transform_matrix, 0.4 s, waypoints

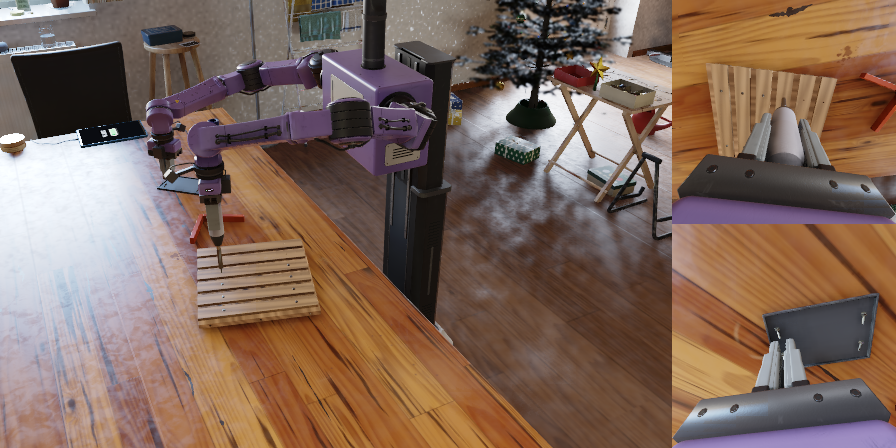R 562 -413 32, 0 0 -100, -75 66 0, 9. L 568 172 180, 1 0 -100, -32 -95 0, 37. Base. Camera 883 1519 987, -37 -77 -52, -90 43 0
right matrix: -0.661 -0.750 -0.001 0.562 -0.750 0.661 -0.002 -0.413 0.002 0.000 -1.000 0.032; gripper: 0.009
left matrix: 0.946 -0.323 0.009 0.568 -0.323 -0.946 -0.002 0.172 0.009 -0.001 -1.000 0.180; gripper: 0.037
base: 0.000 0.000 0.000

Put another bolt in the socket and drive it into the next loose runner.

right matrix: -0.654 -0.756 0.000 0.561 -0.756 0.654 -0.002 -0.413 0.001 -0.001 -1.000 0.033; gripper: 0.010
left matrix: 0.946 -0.323 0.006 0.567 -0.323 -0.946 -0.006 0.173 0.008 0.003 -1.000 0.178; gripper: 0.027
